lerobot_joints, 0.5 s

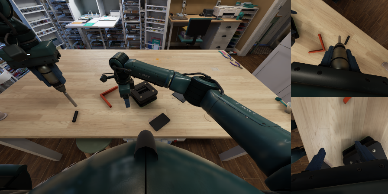R joints 73 -6 -76 68 -112 98 -32, 463 99 862, 0 0 -100, 98 21 0, 80. L joints 104 69 -83 112 -77 107 -114, 391 321 1038, 0 -1 -100, -34 94 -1, 33. Torso joints 344. Base. Head 0 48. Camera 106 2 1271, 67 0 -74, 0 -100 0
{"right_j1.pos": 73.1, "right_j2.pos": -6.2, "right_j3.pos": -75.6, "right_j4.pos": 67.8, "right_j5.pos": -112.0, "right_j6.pos": 98.0, "right_j7.pos": -32.2, "right_grip.pos": 73, "left_j1.pos": 104.5, "left_j2.pos": 68.5, "left_j3.pos": -83.0, "left_j4.pos": 111.6, "left_j5.pos": -76.9, "left_j6.pos": 106.8, "left_j7.pos": -114.5, "left_grip.pos": 30, "t1.pos": 344.3, "forward.pos": 0.0, "left.pos": 0.0, "turn_left.pos": 0.0, "pan.pos": 0.1, "tilt.pos": 48.1}

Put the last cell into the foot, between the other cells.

{"right_j1.pos": 73.1, "right_j2.pos": -6.2, "right_j3.pos": -75.6, "right_j4.pos": 67.8, "right_j5.pos": -112.1, "right_j6.pos": 98.0, "right_j7.pos": -32.2, "right_grip.pos": 73, "left_j1.pos": 104.5, "left_j2.pos": 68.6, "left_j3.pos": -82.9, "left_j4.pos": 111.6, "left_j5.pos": -76.8, "left_j6.pos": 106.9, "left_j7.pos": -114.5, "left_grip.pos": 0, "t1.pos": 344.4, "forward.pos": -8.6, "left.pos": 16.2, "turn_left.pos": 0.0, "pan.pos": 0.2, "tilt.pos": 48.1}
